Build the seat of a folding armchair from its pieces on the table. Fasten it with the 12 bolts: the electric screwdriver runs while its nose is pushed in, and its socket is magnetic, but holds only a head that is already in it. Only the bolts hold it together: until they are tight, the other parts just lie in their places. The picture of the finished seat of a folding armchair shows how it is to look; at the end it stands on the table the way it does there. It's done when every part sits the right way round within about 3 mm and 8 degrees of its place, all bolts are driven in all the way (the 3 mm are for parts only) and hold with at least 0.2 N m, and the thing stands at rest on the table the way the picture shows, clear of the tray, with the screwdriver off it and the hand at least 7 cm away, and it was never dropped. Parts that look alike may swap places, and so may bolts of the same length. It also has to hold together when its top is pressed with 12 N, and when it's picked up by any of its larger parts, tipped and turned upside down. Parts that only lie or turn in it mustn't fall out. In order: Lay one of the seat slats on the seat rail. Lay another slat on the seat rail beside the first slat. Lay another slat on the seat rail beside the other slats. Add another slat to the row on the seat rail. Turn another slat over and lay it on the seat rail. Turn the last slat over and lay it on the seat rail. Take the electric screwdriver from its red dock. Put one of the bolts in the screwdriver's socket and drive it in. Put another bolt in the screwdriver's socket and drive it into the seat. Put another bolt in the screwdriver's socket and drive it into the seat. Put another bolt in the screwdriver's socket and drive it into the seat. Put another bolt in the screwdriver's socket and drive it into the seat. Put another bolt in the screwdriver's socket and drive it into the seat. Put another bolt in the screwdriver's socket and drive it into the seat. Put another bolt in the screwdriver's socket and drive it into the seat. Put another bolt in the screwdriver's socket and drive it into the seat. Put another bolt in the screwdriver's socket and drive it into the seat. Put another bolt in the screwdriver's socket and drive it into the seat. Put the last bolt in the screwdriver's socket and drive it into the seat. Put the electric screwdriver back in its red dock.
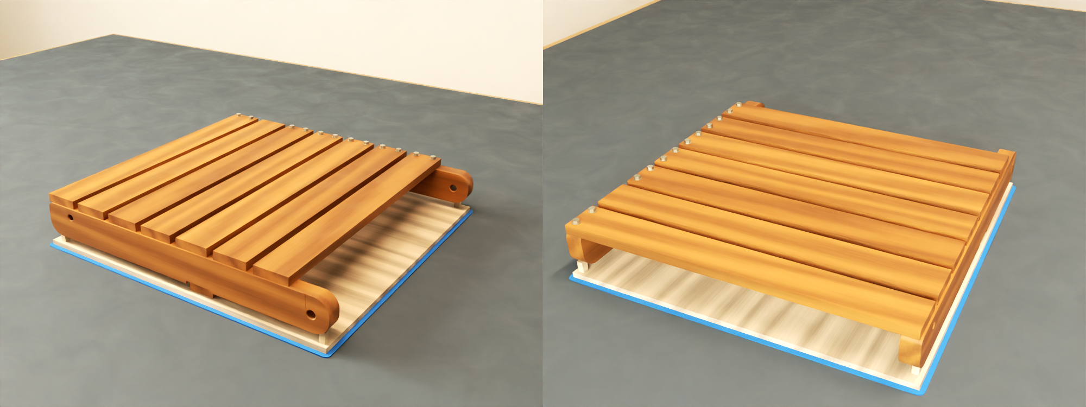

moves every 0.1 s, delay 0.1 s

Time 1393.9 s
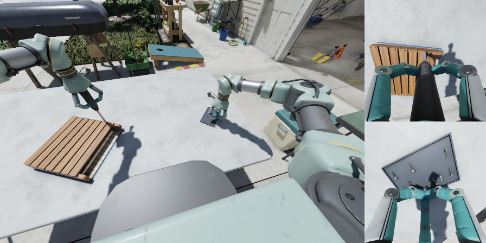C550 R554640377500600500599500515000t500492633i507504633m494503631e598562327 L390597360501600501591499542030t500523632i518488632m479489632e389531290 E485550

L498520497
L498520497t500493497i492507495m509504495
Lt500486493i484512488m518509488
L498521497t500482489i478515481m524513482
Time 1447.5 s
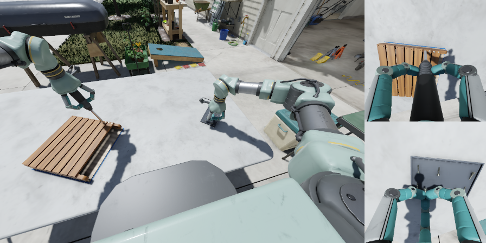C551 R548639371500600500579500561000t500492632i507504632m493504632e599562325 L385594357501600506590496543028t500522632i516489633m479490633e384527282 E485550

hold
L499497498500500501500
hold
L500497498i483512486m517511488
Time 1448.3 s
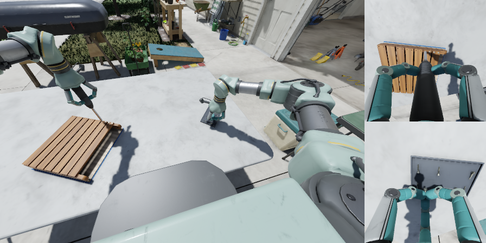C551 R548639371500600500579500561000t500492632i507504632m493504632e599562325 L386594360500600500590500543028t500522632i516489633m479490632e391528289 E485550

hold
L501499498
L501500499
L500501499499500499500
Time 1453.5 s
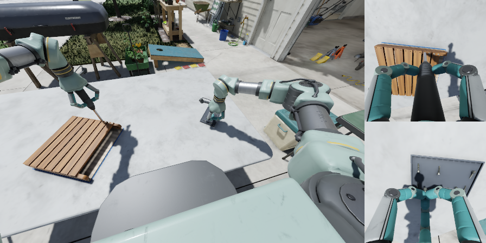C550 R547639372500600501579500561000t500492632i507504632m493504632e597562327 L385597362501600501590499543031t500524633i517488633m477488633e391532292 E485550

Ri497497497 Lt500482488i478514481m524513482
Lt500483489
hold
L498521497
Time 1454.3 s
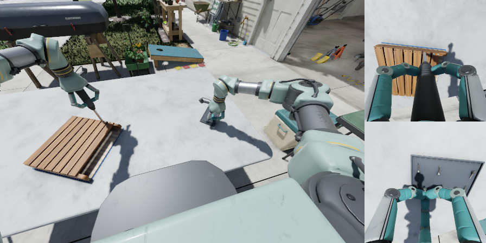C550 R547639372500600501579500561000t500492632i507504632m493504632e597562327 L385598362501600501590499543028t500522632i516489632m479488632e391532292 E485550

L498521497
hold
hold
L499522497
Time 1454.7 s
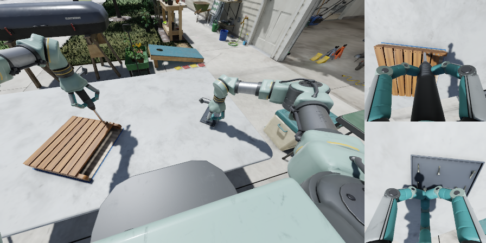C550 R547639372500600501579500561000t500492632i507504632m493504632e597562327 L385598362501600501590499543028t500522632i516489632m479488632e391532292 E485550

hold
hold
hold
hold
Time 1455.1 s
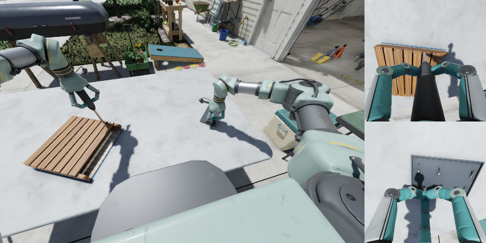C550 R547639372500600501579500561000t500492632i507504632m493504632e597562327 L385598362501600501590499543028t500522632i516489632m479488632e391532293 E485550

hold
hold
hold
Rt500503498 L498522496
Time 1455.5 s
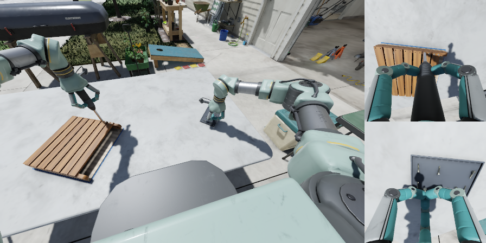C550 R547639372500600501579500561000t500492632i507504632m493504632e597562327 L385598362501600501590499543028t500522632i516489632m479488632e391532292 E485550

hold
hold
hold
Ri496498497
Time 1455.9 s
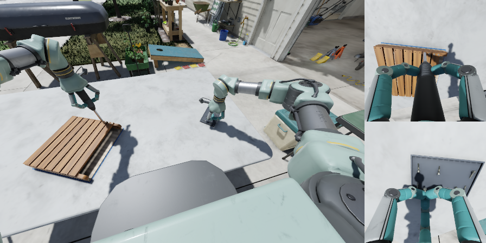C550 R547639372500600501579500561000t500492632i507504632m493504632e597562327 L385598362501600501590499543028t500522632i516489632m479488632e391532292 E485550

hold
L499522497
hold
hold
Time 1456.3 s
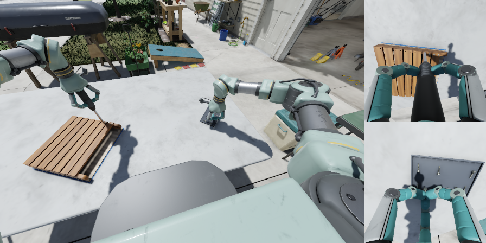C550 R547639372500600501579500561000t500492632i507504632m493504632e597562327 L385598362501600501590499543028t500522632i516489632m479488632e391532292 E485550

hold
hold
hold
L499522497
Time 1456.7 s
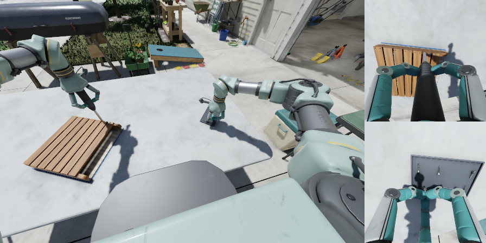C550 R547639372500600501579500561000t500492632i507504632m493504632e597562327 L385598362501600501590499543028t500522632i516489632m479488632e391532292 E485550

hold
hold
hold
hold
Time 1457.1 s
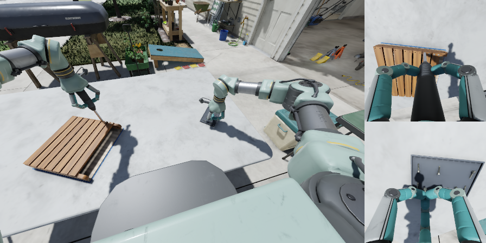C550 R547639372500600501579500561000t500492632i507504632m493504632e597562327 L385599362501600501590499543028t500522632i516489632m479488632e391533293 E485550

hold
hold
L499522496
hold
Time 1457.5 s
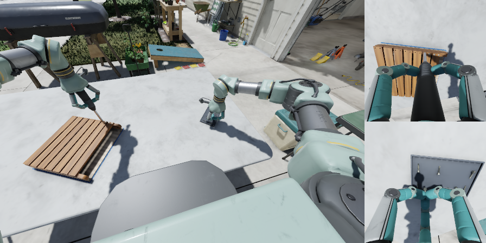C550 R547639372500600501579500561000t500492632i507504632m493504632e597562327 L385599362501600501590499543028t500522632i516488632m478489632e391533293 E485550

hold
hold
hold
Le495520501
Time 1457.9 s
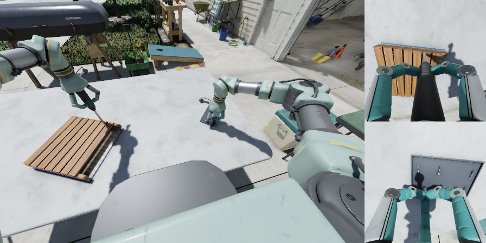C550 R547639372500600501579500561000t500492632i507504632m493504632e597562327 L385599362501600501590499543028t500522632i516488632m479489632e391533293 E485550

hold
hold
hold
hold
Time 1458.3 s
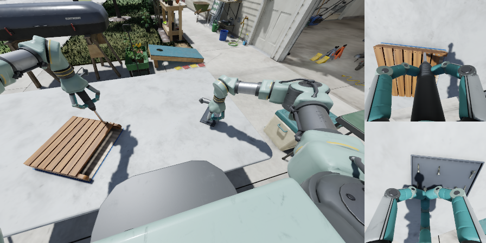C550 R547640372500600501579500561000t500492632i507504632m493504632e597562327 L385599362501600501590499543028t500522632i516488632m479489632e390535292 E485550

hold
hold
hold
hold
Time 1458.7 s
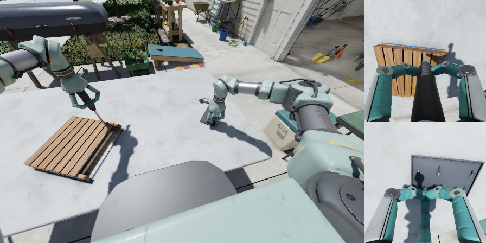C550 R547640372500600501579500561000t500492632i507504632m493504632e597562327 L385599362501600501590499543028t500522632i516488632m479489632e390535292 E485550

hold
hold
hold
Rt500503499
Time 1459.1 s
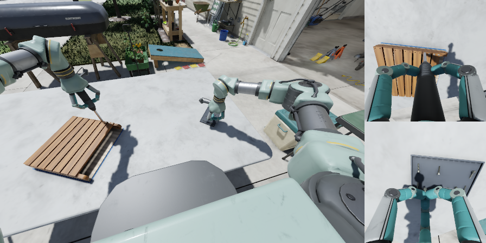C550 R547640372500600501579500561000t500492632i507504632m493504632e597562327 L385599362501600501590499543028t500522632i516488632m479489632e390535292 E485550

hold
hold
hold
hold
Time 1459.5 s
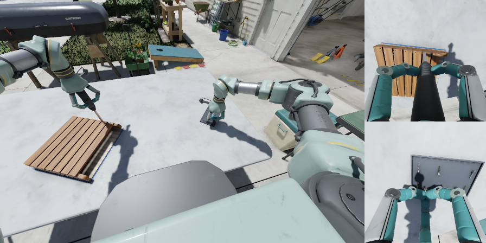C550 R547640372500600501579500561000t500493632i507504632m493504632e597562327 L385599362501600501590499543028t500522632i516488632m479489632e390535292 E485550

hold
hold
hold
hold
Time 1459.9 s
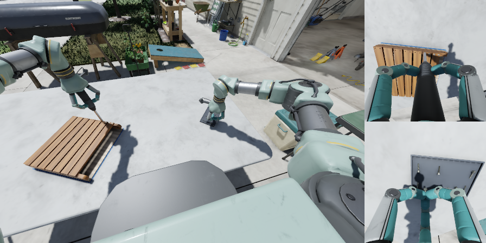C550 R547640372500600501579500561000t500493632i507504632m493504632e597562327 L385599362501600501590499543028t500522632i516488632m479488632e390535292 E485550

hold
hold
hold
hold
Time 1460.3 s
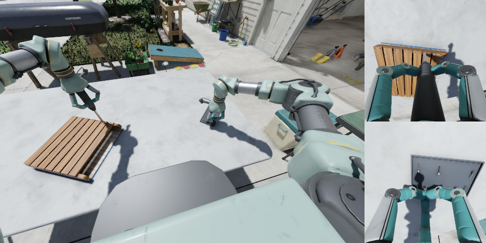C550 R547640372500600501579500561000t500493632i507504632m493504632e597562327 L385599362501600501590499543028t500522632i516488632m479488632e390535292 E485550

hold
hold
hold
hold
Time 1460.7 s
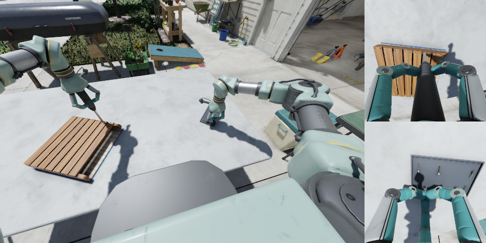C550 R547640372500600501579500561000t500493632i507504632m493504632e597562327 L385599362501600501590499543028t500522632i516488632m479488632e390535292 E485550

hold
hold
hold
hold
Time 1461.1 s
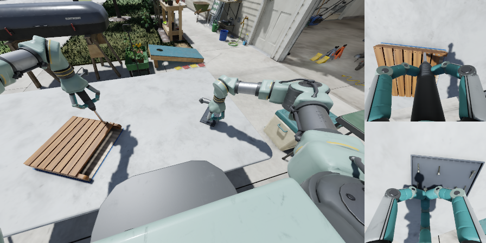C550 R547640372500600501579500561000t500493632i507504632m493504632e597562327 L385599362501600501590499543028t500522632i516488632m479488632e390535292 E485550

hold
hold
hold
hold
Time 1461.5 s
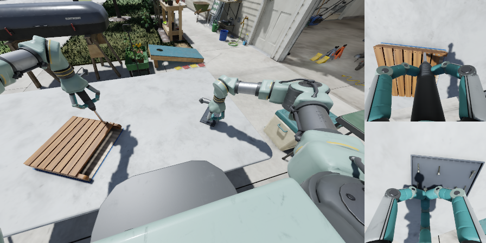C550 R547640372500600501579500561000t500493632i507504632m493504632e597562327 L385599362501600501590499543028t500522632i516488632m479488632e390535292 E485550

hold
hold
hold
hold
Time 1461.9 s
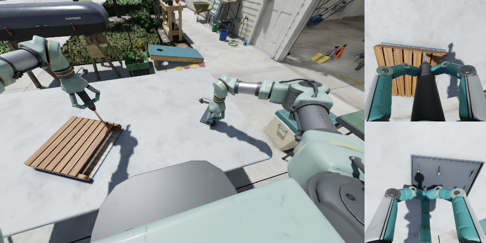C550 R547640372500600501579500561000t500493632i507504632m493504632e597562327 L385599362501600501590499543028t500522632i516488632m479488632e390535292 E485550

hold
hold
Ri495497497
hold
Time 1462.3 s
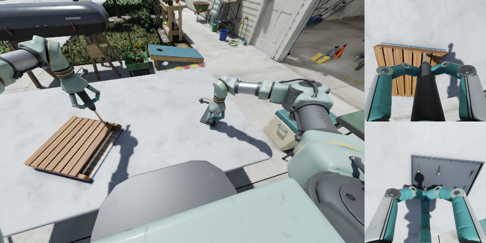C550 R547640372500600501579500561000t500493632i507504632m493504632e597562327 L385599362501600501590499543028t500522632i516488632m479488632e390535292 E485550

hold
hold
Rt500503498
hold
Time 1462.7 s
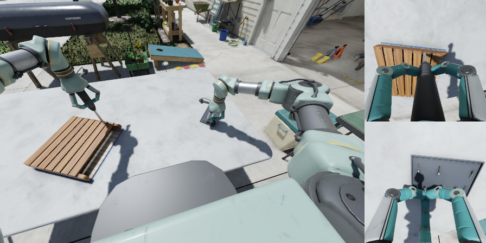C550 R547640372500600501579500561000t500493633i507504633m493504632e597562327 L385599362501600501590499543028t500522632i516488632m479488632e390535292 E485550

hold
hold
hold
hold
Ri495497496
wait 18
R499496500 L498518497t500490494i487509491m514508492
R499489501 L498510497t500499500i498501500m502501500
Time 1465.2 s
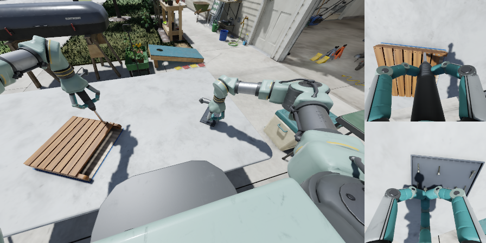C550 R547640372500600501579500561000t500493632i506504633m493504632e597562327 L385599362501600501590499543028t500522632i516488632m479488632e390535292 E485550

R494483499500499503500 L498503497t500501500i501500500m499500500
R483480495501498510500 L499497497
R472482489502496517500 L500494497i500500499
R464485484503495522500 L501493496
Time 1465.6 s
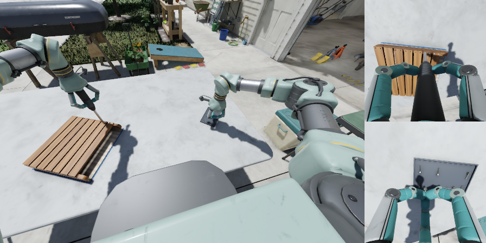C551 R545635371495600501578503562000t500493632i506504633m493504632e600560325 L385598361501600499590499543032t500524633i518488633m477488633e391534291 E485550

R460489481504495525500 Lt500493497i493506496m509504496
R459491481504495527500 L500496497t500486492i484511488m517508489
R459492482504495528500 L500496498t500481488i478514481m524512483
R459493484505495528500 L501494498m522512483
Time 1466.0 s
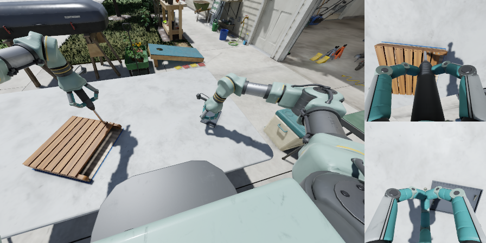C551 R530630365465594504570523567000t500493632i506504633m493504632e606565320 L385597360501600499590499543028t500522633i517489632m479489632e391533290 E485550

R458493484506495528500 L501490498
R456492485506495528500 L500483498
R455491484506496528500 L500477498
R455493483507496527500t500503499 L501475498m521513484
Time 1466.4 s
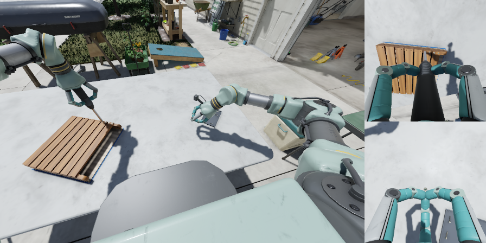C551 R513627359434575506553541574000t500493632i506504633m493504632e609574315 L385594360501600499590499543028t500522633i517489632m479488632e391531290 E485550

R456494483507497527500 L504477497i479513482
R457492483507497527500 L510485496500500499500
R457491484508498527500 L521492493499500496500
R458493485508498526500 L535493490499500492500
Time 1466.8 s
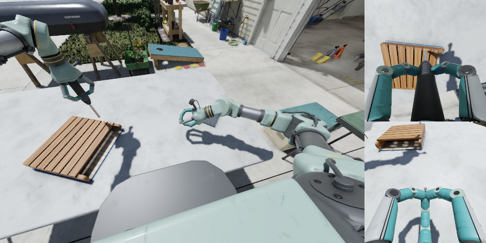C551 R495624353412547507533550580000t500493633i506504633m493504632e606588311 L387587360502600499590499543028t500522633i517489632m479488632e392527290 E485550

R464495486507499523500 L546492488499500490500
R474496489505500517500 L552491488500500489500i479513483
R485496492503500510500 L555491488500500488500
R493498496502500505500 L556489489499499488500t500483488
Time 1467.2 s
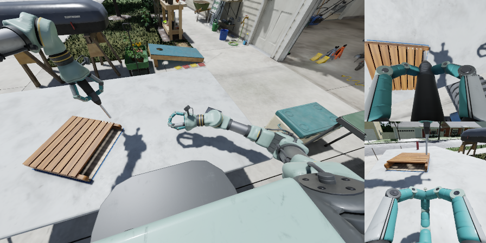C551 R481621349402518508516551585000t500493632i506504633m493504632e598606304 L403585357513599498590489543028t500522633i517489632m479488632e390525287 E485550

L557489490499499488500m520513484
Rm504497498 L557488489499500488500
L555489488499500487500
Rm505497497 L552489488499500487500m520513485
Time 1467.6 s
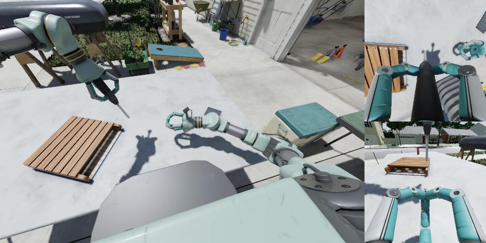C551 R479621348401513508514550586000t500493632i506504633m493504632e595609303 L424581354528596498587476543028t500522633i516489632m479488632e389526287 E485550

L551490488499500487500
L552491488500500488500
L549494489500500489500
L541497491500500491500
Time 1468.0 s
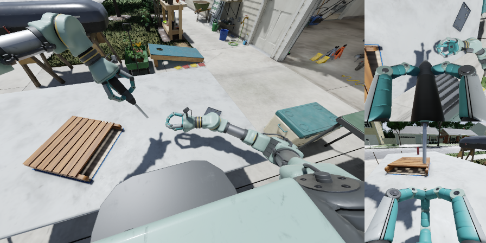C551 R479621348401514508514550586000t500493633i506504633m494504632e595609303 L442578350541591497582464544028t500522633i516489632m479488632e389529288 E485550

L530501494499500493500
L517503497
R500498499 L507503499
hold
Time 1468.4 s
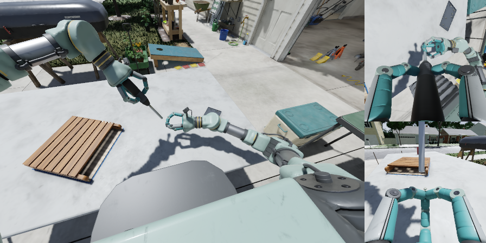C551 R479621348401514508514550586000t500493633i506504633m494504632e595609303 L457579348551586496578456544028t500522633i516489632m479488632e391532290 E485550

hold
hold
hold
Li480513484
hold
hold
L500498498
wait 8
Lm519513485
hold
hold
hold
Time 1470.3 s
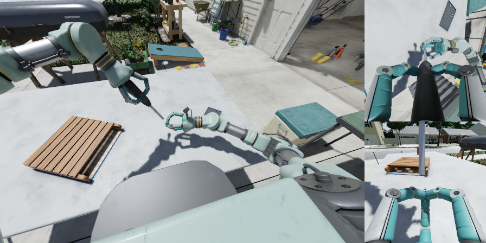C551 R479621348401514508514550586000t500493633i506504633m494504632e595609303 L458579348551586496578455544028t500522633i516489632m479489632e391533290 E485550

hold
hold
hold
hold
hold
hold
Lm519514485
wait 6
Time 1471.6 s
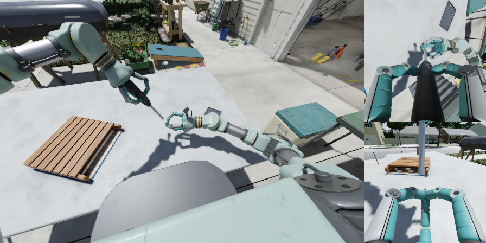C551 R479621348401514508514550586000t500493633i506504633m494504632e595609303 L458579348551586496578455544028t500522633i516489632m479489632e391533290 E485550

hold
Lm519513486
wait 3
Ri494497495
hold
Li481513485
Rt500503498i496497496
hold
Lt500483487
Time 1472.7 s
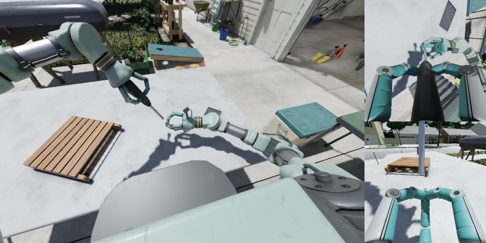C551 R479621348401514508514550586000t500493633i506504633m494504632e595609303 L458579348551586496578455544028t500522633i516489632m479489632e391533290 E485550

hold
hold
hold
hold
Lt500483488
Li482512485m518513487
hold
Lt500484488i482512486
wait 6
L500498499
L501501501
L502505503501500500500
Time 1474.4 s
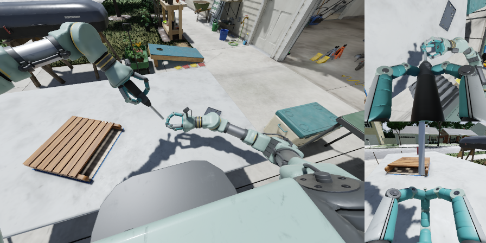C551 R479621348401514508514550586000t500493633i506504633m494504632e595609303 L458579348551586496578455544028t500522633i516489632m479489632e391533290 E485550

L503507503
L504507501
L503506500
L503504499
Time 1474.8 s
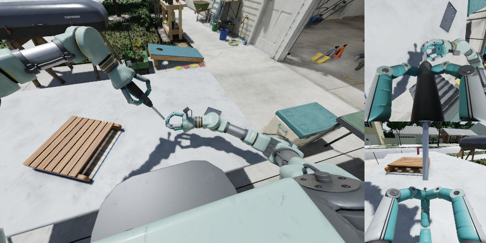C551 R479621348401514508514550586000t500493633i506504633m494504632e595609303 L459582349551586497578455544028t500522633i516489632m479489632e392535292 E485550

L502502498500499501500
L502501498
L501500498
L501500498501500501500i483513486
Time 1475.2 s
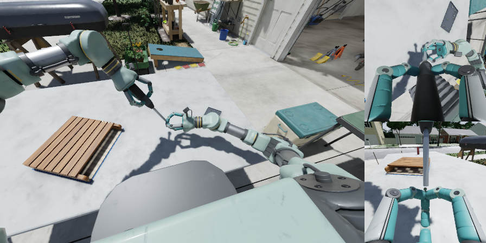C551 R479621348401514508514550586000t500493633i506504633m494504632e595609303 L460584349551586497578456544028t500522633i516489632m479489632e392535292 E485550

L502499497
L503497498500500502500
L503496498
L504496498500500502500
